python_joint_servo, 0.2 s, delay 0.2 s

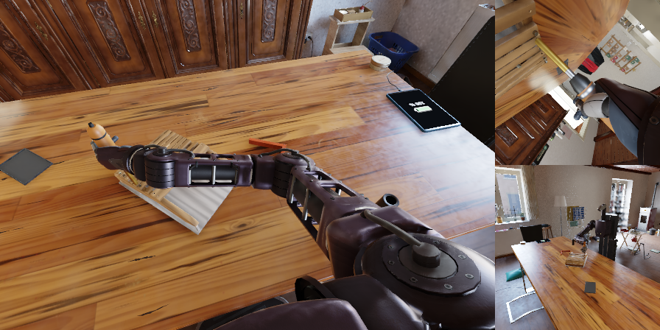R joints 52 16 -70 100 -4 -42 -37, 583 115 186, 100 2 -9, -4 98 -19, 0, tips 16 58 96, 18 61 105, 4 35 103, -10 47 101, -23 56 92. Torso joints 626. Base. Head -24 53. Camera 118 -32 578, 55 -24 -80, -41 -91 0
arm.servo_j([0.914, 0.282, -1.229, 1.743, -0.061, -0.735, -0.651])
arm.gripper.move(0.000)
arm.move_thumb(0.016, 0.058, 0.096)
arm.move_index(0.018, 0.061, 0.105)
arm.move_middle(0.004, 0.035, 0.103)
arm.move_ring(-0.010, 0.047, 0.101)
arm.move_little(-0.023, 0.056, 0.092)
torso.move(0.626)
base.move(0.000, 0.000, 0.000)
head.move(-0.419, 0.926)

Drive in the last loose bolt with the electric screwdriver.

arm.servo_j([0.909, 0.280, -1.227, 1.742, -0.067, -0.733, -0.647])
arm.move_thumb(0.021, 0.084, 0.072)
arm.move_index(0.017, 0.046, 0.101)
arm.move_middle(0.004, 0.029, 0.100)
arm.move_little(-0.022, 0.055, 0.092)
